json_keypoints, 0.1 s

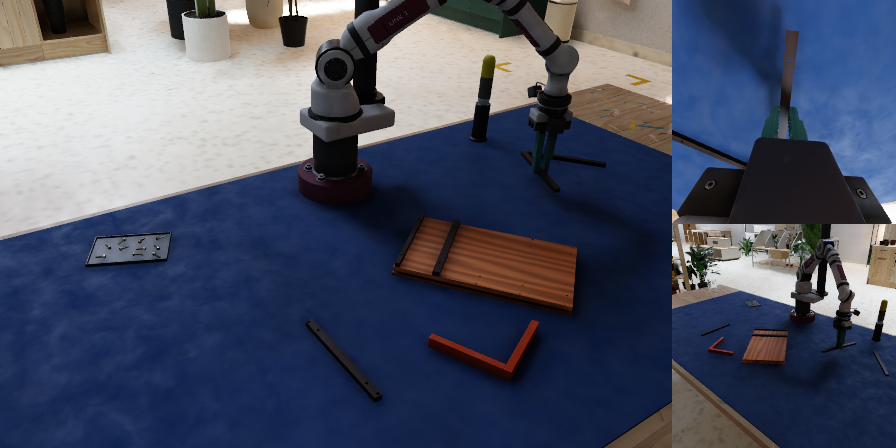R 241 400 53, 0 1 -100, -41 -91 -1, 12. Camera 1036 -634 653, -72 44 -53, 52 85 1
{"arm": {"points": [241.6, 399.3, 173.5, 248.0, 414.6, 53.6, 235.0, 385.8, 53.4]}}

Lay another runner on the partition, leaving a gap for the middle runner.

{"arm": {"points": [272.1, 363.4, 179.5, 277.0, 371.7, 59.4, 267.7, 354.0, 59.5]}}
